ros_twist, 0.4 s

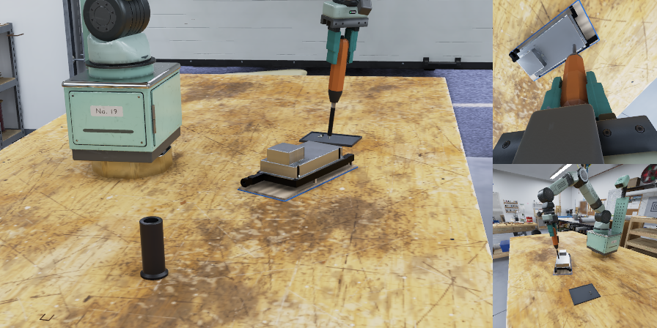R 506 6 277, -11 7 -99, 77 64 -4, 32. Camera 637 -1728 570, -19 94 -30, 98 19 -2

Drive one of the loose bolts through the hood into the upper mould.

twist: {linear: {x: -0.036, y: 0.005, z: 0.003}, angular: {x: -0.10, y: 0.01, z: -0.71}}
gripper: {position: 0.000}
